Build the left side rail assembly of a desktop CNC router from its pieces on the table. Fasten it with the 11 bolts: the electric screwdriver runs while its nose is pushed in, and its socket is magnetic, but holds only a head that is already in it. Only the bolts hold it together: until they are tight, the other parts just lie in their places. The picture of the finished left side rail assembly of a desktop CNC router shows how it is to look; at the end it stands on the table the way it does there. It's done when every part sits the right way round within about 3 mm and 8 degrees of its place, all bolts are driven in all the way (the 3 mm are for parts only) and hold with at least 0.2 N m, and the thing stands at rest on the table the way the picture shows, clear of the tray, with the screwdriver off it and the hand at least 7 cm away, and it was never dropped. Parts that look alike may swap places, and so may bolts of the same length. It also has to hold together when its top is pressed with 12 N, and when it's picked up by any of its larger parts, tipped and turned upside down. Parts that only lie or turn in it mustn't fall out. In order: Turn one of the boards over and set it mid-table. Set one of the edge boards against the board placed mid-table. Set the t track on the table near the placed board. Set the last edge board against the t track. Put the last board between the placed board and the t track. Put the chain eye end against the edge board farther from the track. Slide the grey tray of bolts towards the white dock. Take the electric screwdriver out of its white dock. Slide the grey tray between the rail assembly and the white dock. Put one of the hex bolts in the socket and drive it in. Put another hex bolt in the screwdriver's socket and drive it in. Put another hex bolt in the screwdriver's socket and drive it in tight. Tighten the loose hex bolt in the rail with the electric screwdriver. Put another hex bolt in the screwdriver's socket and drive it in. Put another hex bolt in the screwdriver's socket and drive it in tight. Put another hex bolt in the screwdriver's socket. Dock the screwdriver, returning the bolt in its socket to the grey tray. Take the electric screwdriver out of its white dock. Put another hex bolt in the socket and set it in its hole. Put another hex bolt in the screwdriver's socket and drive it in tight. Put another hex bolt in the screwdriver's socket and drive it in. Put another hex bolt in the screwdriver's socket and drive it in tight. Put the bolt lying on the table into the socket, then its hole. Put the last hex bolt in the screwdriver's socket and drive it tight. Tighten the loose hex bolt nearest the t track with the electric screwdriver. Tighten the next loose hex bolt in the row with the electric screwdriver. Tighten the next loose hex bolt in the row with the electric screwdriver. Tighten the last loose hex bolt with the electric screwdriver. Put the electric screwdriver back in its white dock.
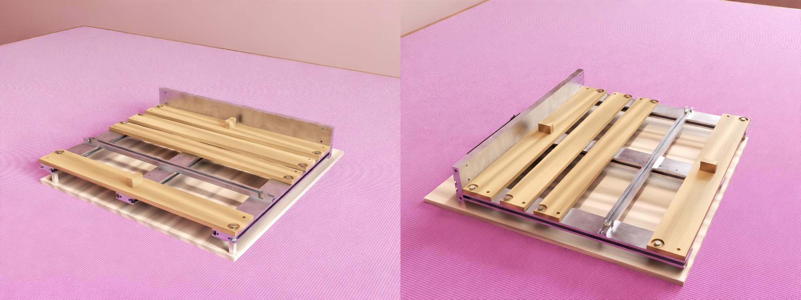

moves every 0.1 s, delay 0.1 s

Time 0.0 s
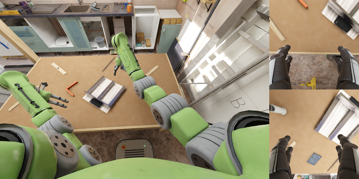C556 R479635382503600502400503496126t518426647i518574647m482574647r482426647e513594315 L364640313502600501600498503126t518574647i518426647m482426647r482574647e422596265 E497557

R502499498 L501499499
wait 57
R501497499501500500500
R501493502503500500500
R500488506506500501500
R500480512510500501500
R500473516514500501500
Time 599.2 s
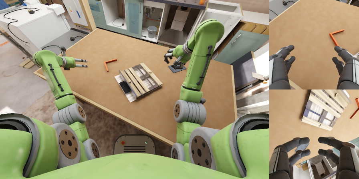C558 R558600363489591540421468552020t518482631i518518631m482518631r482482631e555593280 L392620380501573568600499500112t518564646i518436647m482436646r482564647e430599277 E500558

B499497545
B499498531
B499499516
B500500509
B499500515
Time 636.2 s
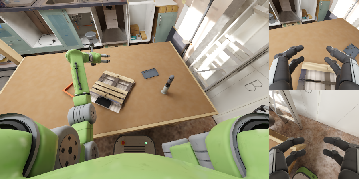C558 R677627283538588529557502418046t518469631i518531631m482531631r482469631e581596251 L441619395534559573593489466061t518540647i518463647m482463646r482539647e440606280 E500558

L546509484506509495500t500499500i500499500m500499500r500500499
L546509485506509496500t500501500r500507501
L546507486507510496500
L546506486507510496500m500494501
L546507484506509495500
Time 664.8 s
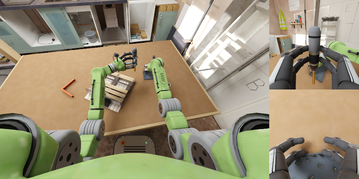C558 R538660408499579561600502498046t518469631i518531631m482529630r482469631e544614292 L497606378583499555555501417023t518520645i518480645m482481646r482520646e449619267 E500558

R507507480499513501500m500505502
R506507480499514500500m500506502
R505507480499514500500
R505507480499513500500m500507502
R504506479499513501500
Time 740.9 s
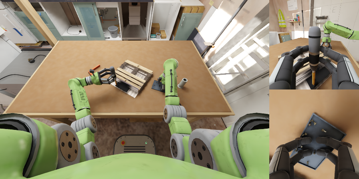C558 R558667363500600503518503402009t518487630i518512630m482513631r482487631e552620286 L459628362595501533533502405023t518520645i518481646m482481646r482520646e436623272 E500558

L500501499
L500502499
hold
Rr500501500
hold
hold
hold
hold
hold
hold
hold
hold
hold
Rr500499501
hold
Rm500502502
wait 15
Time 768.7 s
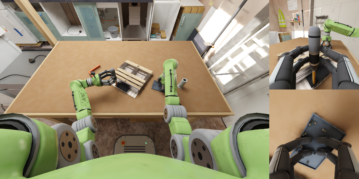C557 R557667363500600503518503402009t518487631i518512631m482512630r482488631e551619287 L458633363594500533533502406023t518520645i518481646m482481646r482520646e436625272 E500558

R500500499
R500501499
R500502500
R500502500
R500502499
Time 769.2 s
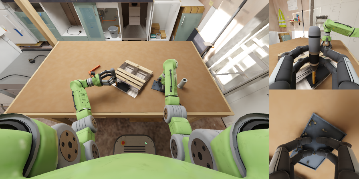C557 R558668363500600503518503402009t518487631i518512631m482512630r482488630e551619287 L458633363594500533533503406023t518520645i518481646m482481646r482520646e436625272 E500558

Rt500505500i500496500m500496501r500504501
Rt500506500i500495500
Ri500495500m500496501r500504501
Rt500504500i500495500m500495500r500505500
Rt500501500i500498500m500498500r500502500
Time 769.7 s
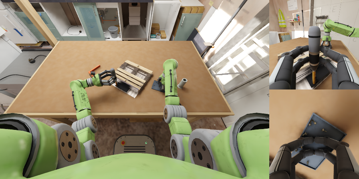C557 R558667363500600503518503402000t518493631i518508631m482508630r482492630e551619287 L458633363594500533533503406023t518520645i518481646m482481646r482520646e436625273 E500558

R500499499t500501499i500497498m500497499r500503499
R500500499
R500504500i500497498
Rt500501499
Rr500502499
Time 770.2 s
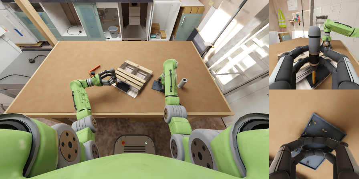C557 R558668363500600503518503402000t518493630i518506630m482507630r482493630e551619287 L458633363594500533533503406023t518520645i518481646m482481646r482520646e436625273 E500558

hold
hold
R500500499499500499500
hold
R500503500
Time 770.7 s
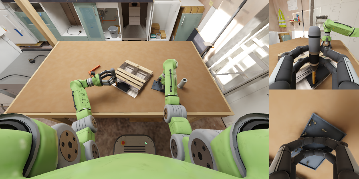C557 R558667363500600503518502402000t518493630i518506630m482507630r482493630e551619287 L458633363594500533533503406023t518520645i518480646m482481646r482520646e436625273 E500558

hold
hold
Re500493498
Le500500501
R500503499500500500500
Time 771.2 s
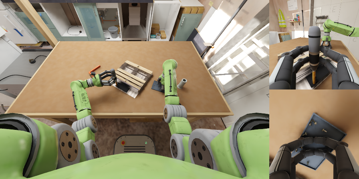C557 R558670363500600502518502402000t518493630i518506630m482507630r482493630e551620287 L458635363595500533533503406023t518520645i518480646m482481646r482520646e436626273 E500558

R500500498
R500495498
R500497498m500498499
hold
hold
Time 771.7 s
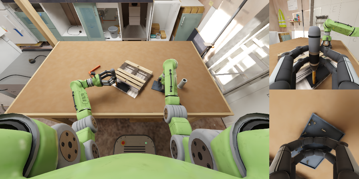C557 R557668363500600502518502402000t518493630i518506630m482507630r482493630e551618287 L458634363594500533533502406023t518520645i518480646m482481646r482520646e436625272 E500558

hold
hold
hold
Rt500502499i500496498m500497498r500504498
R500496500t500505497i500493496m500493496r500507496
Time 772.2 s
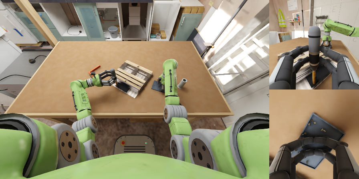C557 R557668363500600503518502402000t518493630i518506630m482507630r482493630e551618287 L458634363594500533533502406023t518520645i518480646m482481646r482520646e436625272 E500558

R501492500t500507495i500489493m500489493r500511493
R500490500i500489493
R500491500
R500494500
hold
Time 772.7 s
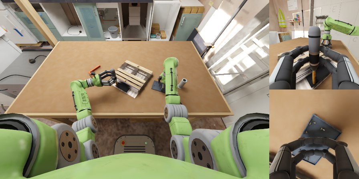C557 R558664363500600503518503402000t518494629i518505629m482507630r482493630e551617287 L458634363594500533533502406023t518520645i518480646m482481646r482520646e436625272 E500558

Rr500511493
hold
hold
hold
hold
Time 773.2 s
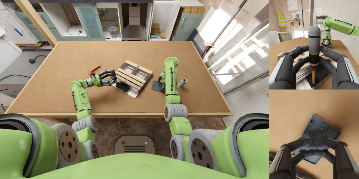C557 R558664363500600503518503402000t518494629i518505629m482507630r482493630e551616287 L458634363594500533533502406023t518520645i518480646m482481646r482520646e436625272 E500558

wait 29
Lm500542475
hold
hold
hold
hold
hold
hold
hold
hold
hold
hold
hold
hold
hold
hold
Lt500470485
hold
hold
hold
hold
hold
hold
hold
hold
hold
hold
hold
hold
hold
hold
hold
hold
hold
hold
hold
hold
R500497500501500501500 L501503499
R500493500502501503500 L501502499
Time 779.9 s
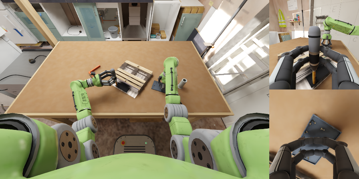C557 R558663363500600503518503402000t518494629i518505629m482507630r482493630e551616287 L458634363594500533533502406023t519520645i518480646m482481646r482520646e436625272 E500558

R499488499504504507500 L501498499
R499483499507506513500 L501493499
R499481499509508519500 L501489499
R499481500510510524500 L500484499
R499481500510511526500 L500484498
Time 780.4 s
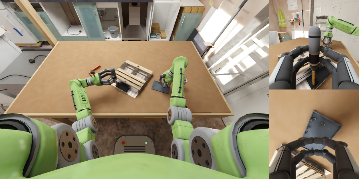C558 R556655363478596516506517402000t518494629i518505629m482507630r482493630e555616282 L459630362595501533533502405023t518520645i518481646m482481646r482520646e436625271 E500558

R498482500510511527500 L500485498
R497482500509511528500 L502485499
R497481500508510529500 L506485499
R497481500507508529500 L516483500
R497483500506507529500 L528480501500499500500
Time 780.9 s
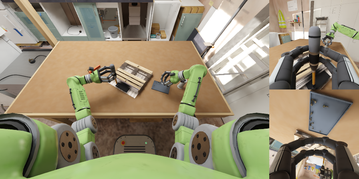C558 R554644365440570538474528408000t518494629i518505629m482507630r482493630e561618274 L460622362594501533533502406023t518520645i518481646m482481646r482520646e436623271 E500558

R497483500506507530500r500511493 L539478501500497500500
R496483499505506531500 L545477500500497500500m501542475
R496484500504504531500 L548476501501497499500m501542475
R496485501504503530500 L548476502501497499500m501542475
R495486502504502529500 L546477501500497500500m501542475
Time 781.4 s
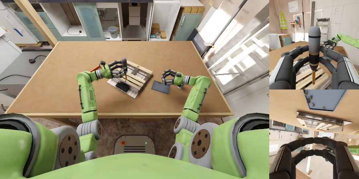C558 R551633366418525550452516414000t518494629i518505629m482506630r482494630e563621269 L483611364593500537537502407023t518520645i518481646m482481646r482520646e443623267 E500558

R494487501503501527500 L544476499500497500500m501542475
R495489500502501521500 L544476498500496500500m501542475
R496492499502500514500 L545474498501496500500m501542475
R498496499501500508500 L547476498501496500500m501542475
L548479498500496499500m501542475
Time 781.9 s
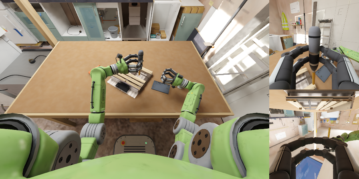C558 R550626366415491552448500415000t518494629i518505629m482506630r482494630e563625269 L508598364591501542542502409023t518520645i518481646m482481646r482520646e449622264 E500558

L548480498500496499500m501542475
L547479498500497500500m501542475
L547476499500498500500m501542475
L547476501500498500500m501542475
R499499499 L542480500501498500500m501542475
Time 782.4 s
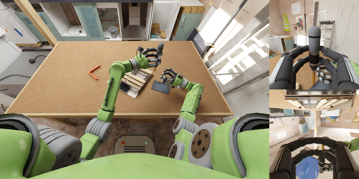C558 R550626366416490552447499415000t518494629i518505629m482506630r482494630e563625269 L534587364588501547547501412023t518520645i518481646m482481646r482520646e457618268 E500558

L536487498501498500500m501542475
L524494497m501542475
L513499498500499500500m501542475
L504501499m501542475
L500500499m501542475
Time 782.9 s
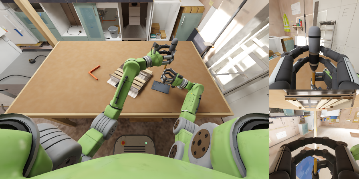C558 R549626366415490552447499415000t518494629i518505629m482506630r482494630e563625269 L548583364587501549549502413023t518520645i518481646m482481646r482520646e463614272 E500558

Lm501542475
Lm501542475
Lm501542475
Lm501542475
Lm501542475r501456472
Lm501542475
Lm501542475
Lm501542475
Lm501542475
Lm501542475
Lm501542475
Lm501542475
Lm501542475
Lm501542475
Lm501542475
Lm501542475
Lm501542475
Lm501542475
Li501543473m501542475
Lm501542475
Lm501542475
Lm501542475
Lm501542475
Lm501542475
Lm501542475
Lm501542475
Lm501542475
Lm501542475
L500502499m501542475
L501506499m501542475
L501509499m501542475
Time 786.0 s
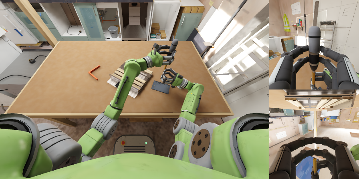C558 R550626366415490552447499415000t518494629i518505629m482506630r482494630e563625269 L549584364587501549549502413023t518520645i518481646m482481646r482520646e463615271 E500558

L501510499
L500508500i501543473
L499505500i501543473
L498505499i501543473
L498506499i501543473
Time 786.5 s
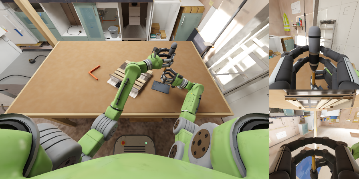C558 R550626366415490552447499415000t518494629i518505629m482506630r482494630e563625269 L549589364587501549549502413023t518520645i518481646m482481646r482520646e463616271 E500558

L499507499i501543473
R499497499501500500500 L499508499i501543473m501542475
L499507498i501543473m501542475
L499506499i501543473m501542475r501456472
L499505499i501543473m501542475r501456472
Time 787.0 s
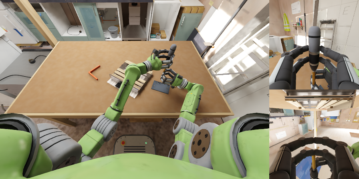C558 R549627366415490552447499415000t518494629i518505629m482507630r482493630e563625269 L549591364587500549549502413023t519520645i518481646m482481646r482520646e463618270 E500558

Li501543473m501542475r501456472
Li501543473m501542475r501456472
L498505498i501543473m501542475r501456472
Li501543473m501542475r501456472
L499505498i501543473m501542475r501456472
